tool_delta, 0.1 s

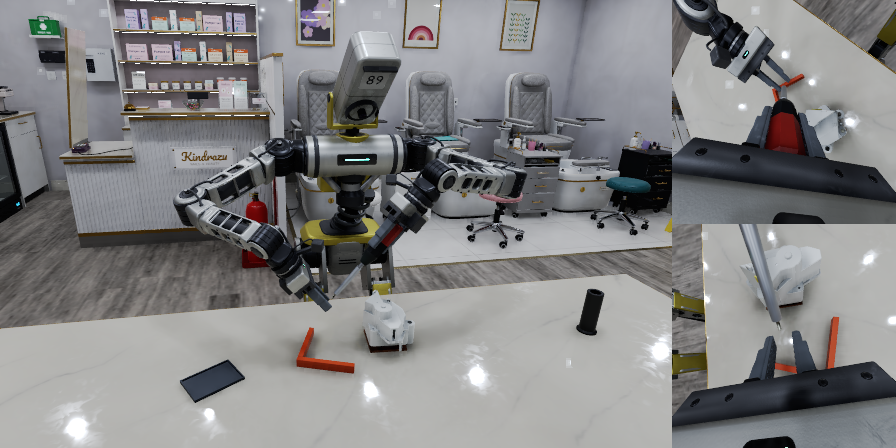R -20 523 899, 61 78 12, 19 0 -98, 24. L 105 386 924, -63 77 -12, 56 56 62, 33. Base. Camera 645, 1 34 94, 100 -1 0

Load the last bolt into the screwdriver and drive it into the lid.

R500500496499500499486 L501500495500500500490 B500500500
